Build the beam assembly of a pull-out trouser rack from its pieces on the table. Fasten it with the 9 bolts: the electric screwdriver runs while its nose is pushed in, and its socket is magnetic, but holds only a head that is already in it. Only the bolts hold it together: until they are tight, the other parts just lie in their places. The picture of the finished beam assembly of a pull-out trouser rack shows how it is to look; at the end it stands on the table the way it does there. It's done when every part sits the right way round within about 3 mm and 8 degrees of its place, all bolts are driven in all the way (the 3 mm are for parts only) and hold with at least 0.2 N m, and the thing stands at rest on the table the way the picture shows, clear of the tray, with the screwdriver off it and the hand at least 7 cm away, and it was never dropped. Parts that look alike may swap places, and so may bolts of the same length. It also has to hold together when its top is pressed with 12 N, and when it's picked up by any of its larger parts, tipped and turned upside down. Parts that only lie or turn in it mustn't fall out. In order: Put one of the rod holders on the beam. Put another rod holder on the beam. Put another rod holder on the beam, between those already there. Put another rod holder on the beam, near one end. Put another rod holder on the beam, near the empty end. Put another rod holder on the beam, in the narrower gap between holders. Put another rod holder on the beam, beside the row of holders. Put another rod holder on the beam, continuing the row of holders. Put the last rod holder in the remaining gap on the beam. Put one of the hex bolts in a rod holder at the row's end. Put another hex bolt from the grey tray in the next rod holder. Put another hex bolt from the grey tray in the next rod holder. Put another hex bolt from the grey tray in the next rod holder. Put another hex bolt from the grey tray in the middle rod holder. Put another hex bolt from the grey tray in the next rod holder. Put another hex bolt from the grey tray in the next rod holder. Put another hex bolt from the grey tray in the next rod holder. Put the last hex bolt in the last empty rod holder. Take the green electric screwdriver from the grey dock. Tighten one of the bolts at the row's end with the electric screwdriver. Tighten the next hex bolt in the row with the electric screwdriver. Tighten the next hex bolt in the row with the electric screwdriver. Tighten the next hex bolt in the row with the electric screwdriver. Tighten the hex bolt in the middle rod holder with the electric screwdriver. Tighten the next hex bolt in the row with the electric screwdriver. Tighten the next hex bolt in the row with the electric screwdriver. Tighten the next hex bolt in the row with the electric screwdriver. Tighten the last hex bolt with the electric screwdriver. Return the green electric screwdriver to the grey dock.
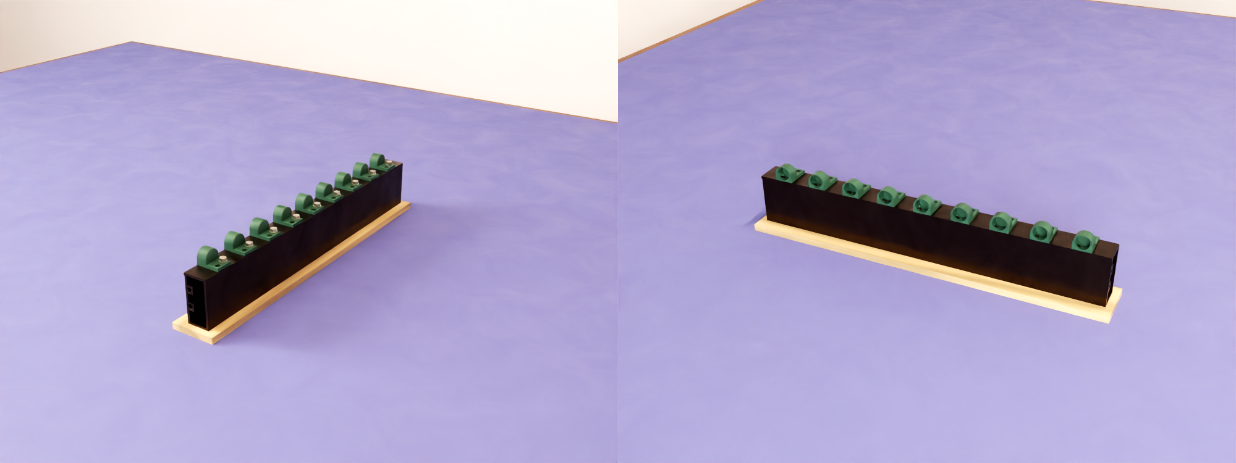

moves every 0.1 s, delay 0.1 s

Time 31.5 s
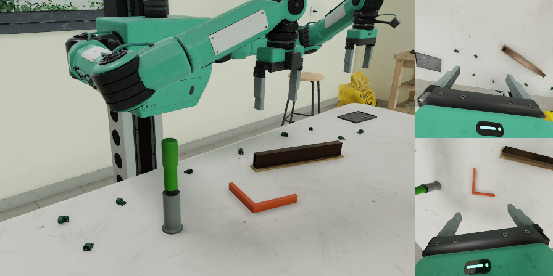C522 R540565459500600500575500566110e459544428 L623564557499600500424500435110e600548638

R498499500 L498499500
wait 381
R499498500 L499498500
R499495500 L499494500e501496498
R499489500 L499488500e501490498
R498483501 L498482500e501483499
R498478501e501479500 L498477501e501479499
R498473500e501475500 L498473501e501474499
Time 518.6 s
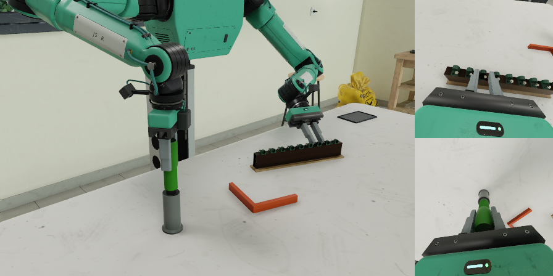C522 R480591430500600501518499598034e404504474 L588616525528557423406500466023e610581653

R500482501
R501468502
R501455502
R501447501e497486503
R505448504 Le500498499
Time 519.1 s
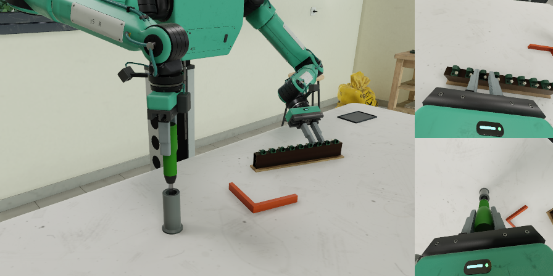C522 R480579430500600500518500598034e401502475 L588616524528557423406500466023e610581653

R516461515500504500500
R529476526500507500500
R538488533501510500500
R541493536501510500500
R542495538500510500500
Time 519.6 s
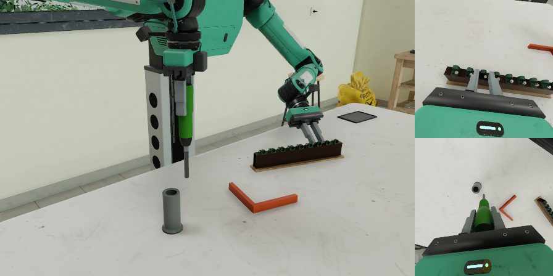C522 R490563438500600500527500596034e405495474 L588616525528557423406500466023e610580653

R542495538500511500500e533490491
R542495538500511500500
R542495538500510500500
R543496537500510500500e540490493
R542497536500511500500
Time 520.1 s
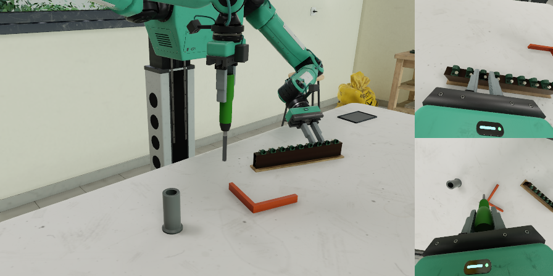C522 R513561457499600500545500589034e422491469 L588616525528557423406500466023e610580653

R542498536500511500500
R541498536500510499500e544492498
R542497536500510499500
R542498537500511499500
R541500537500511500500e549495505
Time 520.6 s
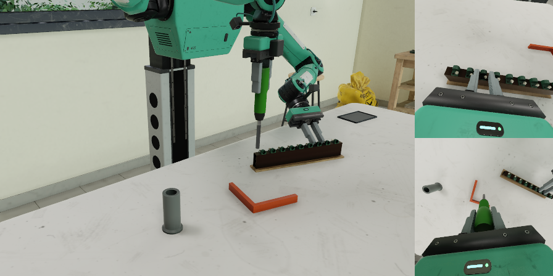C522 R535561476499600500561500579034e444486467 L588616525528557423406500466023e610580653

R540501536500510500500
R541501536500510499500
R541502535500510499500e548499512
R541502535500510500500
R541503536500511500500
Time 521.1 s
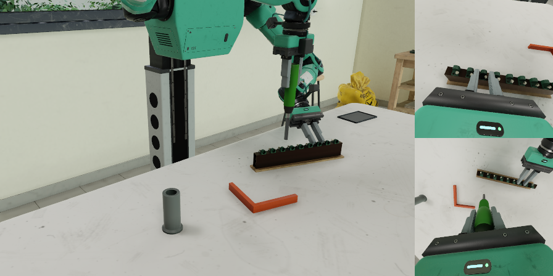C522 R557562494499600500575500566034e470485471 L588616525528557423406500466023e610580653

R541502537500511499500e548501519
R540502537500510499500
R540502536500510499500
R540504536500510500500e545506527
R540506535500510500500
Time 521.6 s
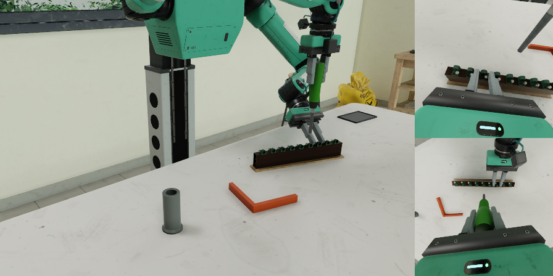C522 R579564513499600500587500550034e495486482 L589616525528557423406500466023e609580653

R539510534500510499500
R533513529500509499500e535513528
R524514521500507499500
R514513512
R506510505
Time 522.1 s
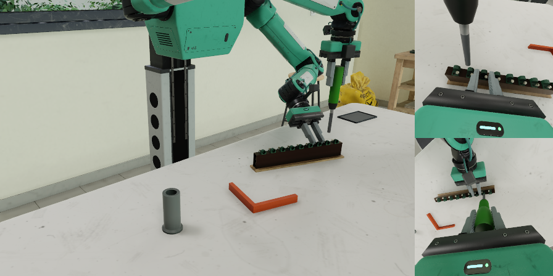C522 R598571529499600501594501535034e514491496 L589616525528557423406500467023e610580653

R501505501500501500500
hold
hold
hold
hold
hold
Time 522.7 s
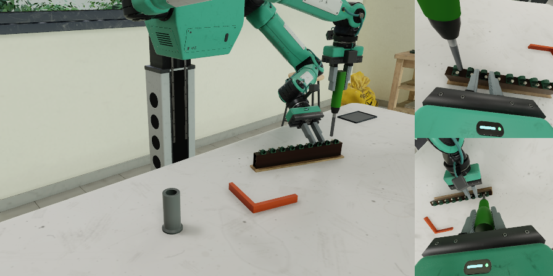C522 R600574531499600500594500533034e517493498 L589616525528557423406500466023e610580653

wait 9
R498498500
hold
hold
hold
hold
hold
hold
hold
hold
R500499501
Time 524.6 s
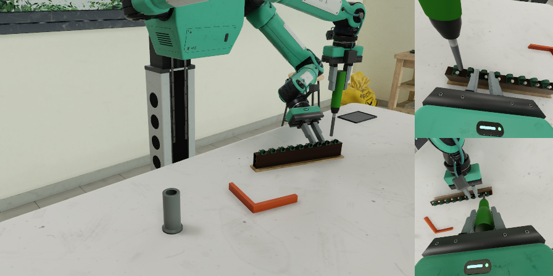C522 R600574530499600500594500533034e517493498 L589616525528557423406500466023e610580653

R501501502
R502502503
R502502503
R502501502
hold
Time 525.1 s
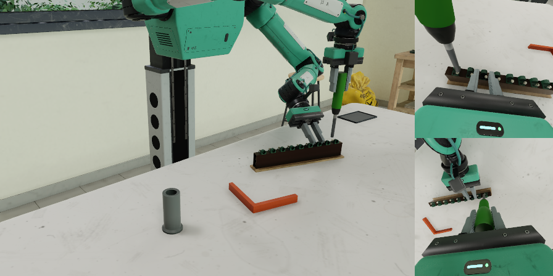C522 R602575532499600500594500533034e518494499 L589616525528557423406500466023e610580653

hold
hold
hold
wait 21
R499499500
R499501501
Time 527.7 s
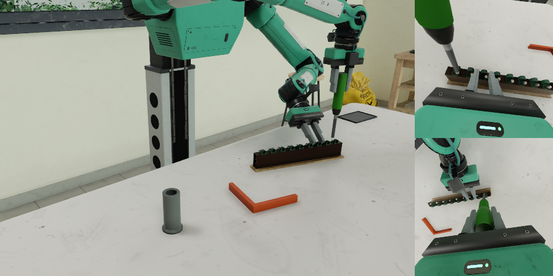C522 R602575532499600500594500533034e518495499 L589616525528557423406500466023e610580653

R499504501
R499505501
R499505500
R499505500
R498505500
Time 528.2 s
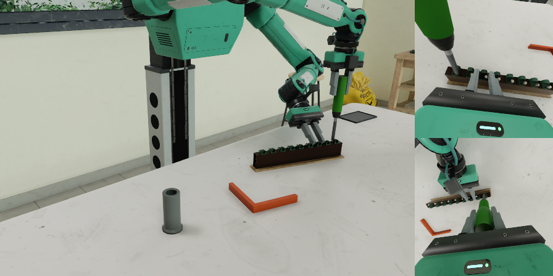C522 R602578532500600501594500533034e519496500 L589616525528557423406500466023e610580653

R498505500
hold
R499504500
hold
R498504500
